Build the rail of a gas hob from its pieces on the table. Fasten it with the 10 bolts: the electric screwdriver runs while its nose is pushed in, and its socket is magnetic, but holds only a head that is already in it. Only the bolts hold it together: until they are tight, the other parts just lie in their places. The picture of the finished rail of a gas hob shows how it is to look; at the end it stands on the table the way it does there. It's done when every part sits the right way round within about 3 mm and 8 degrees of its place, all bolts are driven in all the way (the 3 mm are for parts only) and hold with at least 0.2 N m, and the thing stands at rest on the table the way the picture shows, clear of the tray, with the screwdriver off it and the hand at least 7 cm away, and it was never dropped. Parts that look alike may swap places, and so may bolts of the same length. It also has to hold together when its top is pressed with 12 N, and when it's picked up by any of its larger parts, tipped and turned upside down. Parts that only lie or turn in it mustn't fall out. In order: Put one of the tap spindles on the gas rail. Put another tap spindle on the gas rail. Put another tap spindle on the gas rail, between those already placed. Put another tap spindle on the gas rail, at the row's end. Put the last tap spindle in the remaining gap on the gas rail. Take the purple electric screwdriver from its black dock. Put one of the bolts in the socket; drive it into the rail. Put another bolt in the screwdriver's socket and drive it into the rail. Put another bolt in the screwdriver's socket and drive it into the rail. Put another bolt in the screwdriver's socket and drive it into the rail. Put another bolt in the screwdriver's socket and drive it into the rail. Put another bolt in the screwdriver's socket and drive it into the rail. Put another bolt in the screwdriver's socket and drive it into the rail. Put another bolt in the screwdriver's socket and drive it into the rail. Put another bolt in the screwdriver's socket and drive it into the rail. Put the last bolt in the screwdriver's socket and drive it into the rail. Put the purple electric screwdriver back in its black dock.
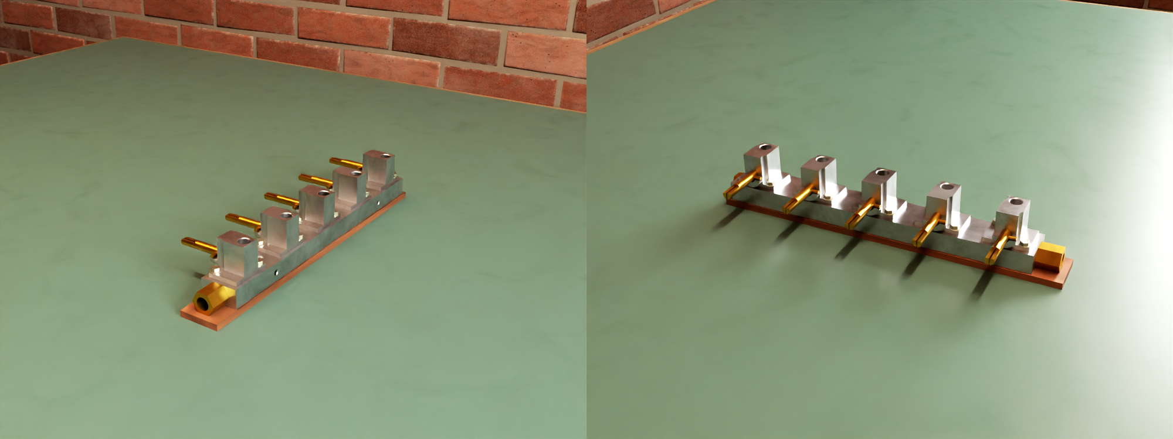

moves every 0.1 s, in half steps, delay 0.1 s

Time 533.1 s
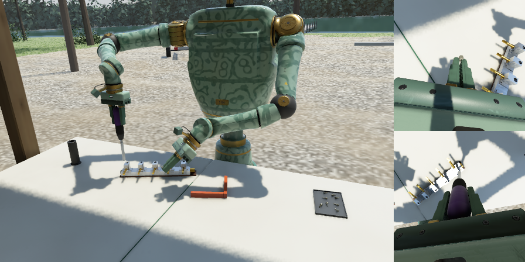C521 R415593534500600499410501543032e398521603 L460628497427563474466500594002e570575509

R570444439
R572450438
R572456438
R572458438
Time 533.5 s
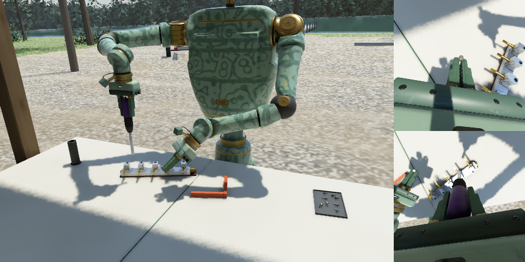C521 R429581522500600499410500543032e400518588 L460628497427563474466500594002e570575509

R575462440
R576468437
R579476434498498501500
R578486436
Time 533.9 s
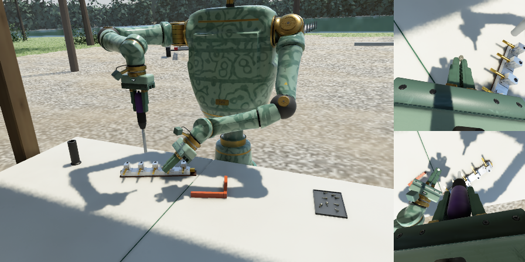C521 R445574508500600499410500543032e407513570 L460628497427563474466500594002e570575509

R563506448
R545524464
R523530482
R505526496
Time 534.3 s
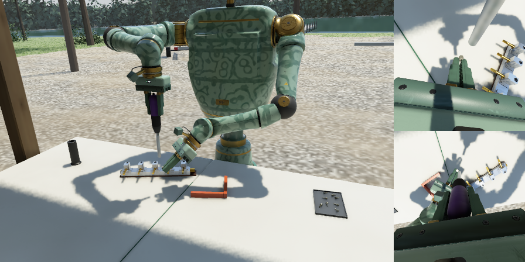C521 R459575496500600499409500542032e417513555 L460628497427563474466500594002e570575509

R499518503
R499508503
hold
hold
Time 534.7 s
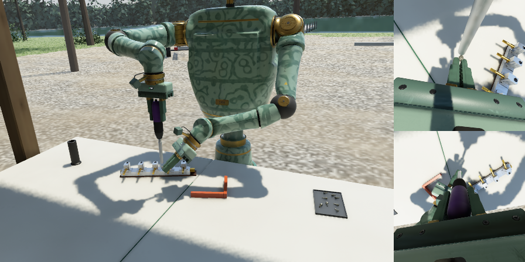C521 R459579496500600499409500542032e418516555 L460628497427563474466500594002e570575509

hold
hold
hold
R500498500
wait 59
R501502504
R500508506
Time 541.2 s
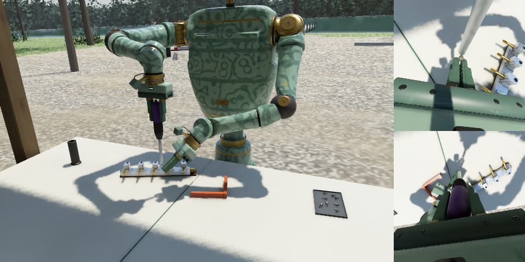C521 R459580496500600499409500542032e418516555 L460628497427563474466500594002e570575509

R500510506
R501508504 L501498502
R503506501
R502504499
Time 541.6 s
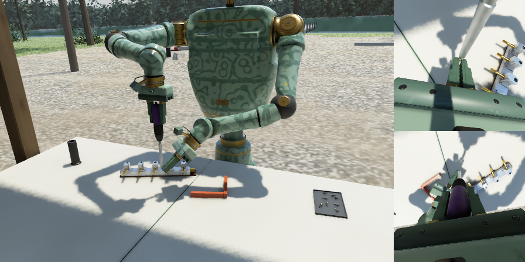C521 R459582497500600499409500542032e417518555 L460628497427563474466500594002e570575509

R500502500
R501502502
hold
L500496500
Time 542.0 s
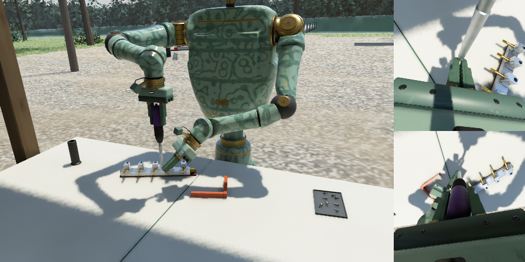C521 R459583496500600499409500542032e418518555 L460628497427564474466500594002e570575509

R501498502500494500500
R498498501500488500500
R498500501500494500500
R500500500500508500500
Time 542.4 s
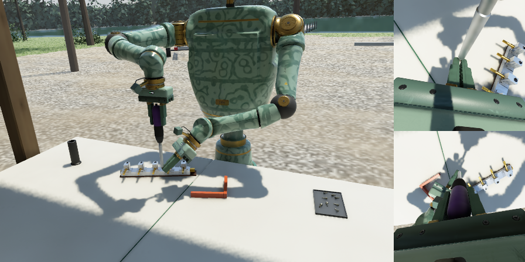C521 R459583496500600499408501538032e417519555 L460628497427564474466500594002e570575509

R502500499501516502500
R504498501501518502500 L503500501
R503498501498506501500
R499500503498492501500
